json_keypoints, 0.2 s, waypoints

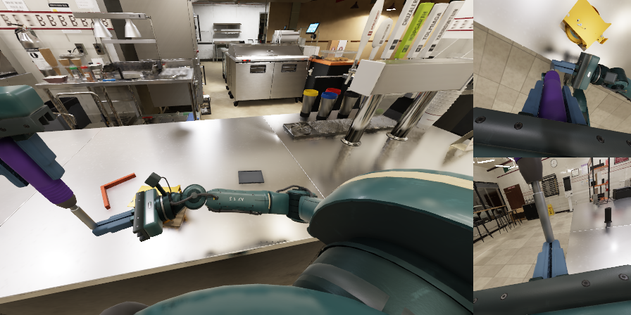R 420 101 185, 18 98 0, 98 -18 0, 3. L 422 109 355, 0 0 -100, -17 -99 0, 30. Base. Head -34 38. Camera 101 -48 526, 65 -44 -62, -56 -83 0
{"right": {"points": [398.5, -17.5, 185.3, 409.0, 102.6, 184.7, 431.2, 98.5, 184.7]}, "left": {"points": [422.3, 108.1, 475.1, 417.6, 84.1, 355.0, 426.0, 133.1, 355.2]}, "base": [0.0, 0.0, 0.000], "head": [-0.594, 0.663]}

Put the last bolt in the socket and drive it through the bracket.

{"right": {"points": [398.2, -17.3, 186.5, 409.7, 102.6, 186.7, 429.4, 99.0, 186.7]}, "left": {"points": [422.7, 107.4, 477.4, 419.5, 90.9, 357.3, 425.5, 125.1, 357.5]}, "head": [-0.591, 0.663]}
